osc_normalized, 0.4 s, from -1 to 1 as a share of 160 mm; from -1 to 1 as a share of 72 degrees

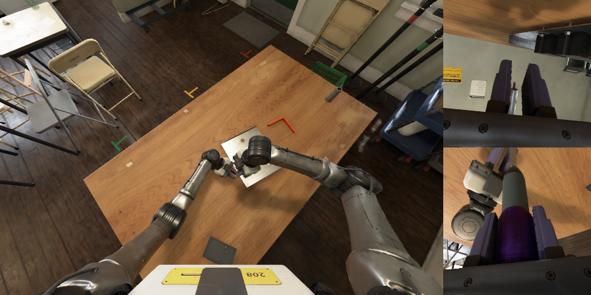R 360 -81 275, -10 22 -97, -95 -32 2, 36. L 369 -68 72, -42 -72 -55, 86 -51 0, 16. Base. Head 0 69. Camera 216 0 883, 36 0 -93, 0 -100 0

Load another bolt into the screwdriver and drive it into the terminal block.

[-0.062, -0.020, 0.036, 0.000, 0.000, 0.000, 1.00, 0.000, 0.000, 0.000, 0.000, 0.000, 0.000, 0.66, 0.000, 0.000, 0.000, 0.000, 0.000]
